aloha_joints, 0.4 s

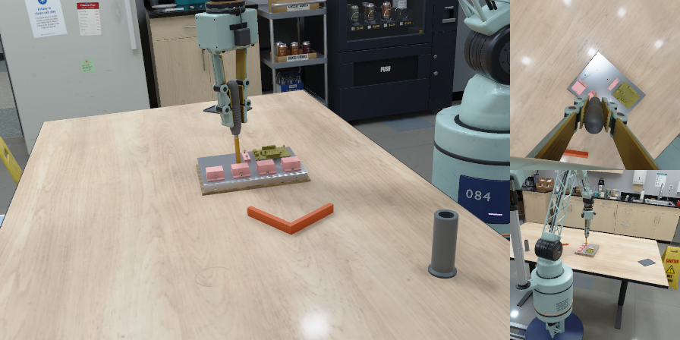R joints 60 25 115 0 40 -128, 355 -563 170, 0 0 -100, -93 37 0, 31. Torso joints 5. Base. Camera 1488 57 550, -83 -42 -38, -43 90 -6
[1.045, 0.441, 2.007, -0.003, 0.702, -2.237, 0.18, 0.005, 0.000, 0.000, 0.000]

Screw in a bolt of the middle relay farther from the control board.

[1.046, 0.446, 2.013, -0.004, 0.690, -2.236, 0.00, 0.005, 0.000, 0.000, 0.000]
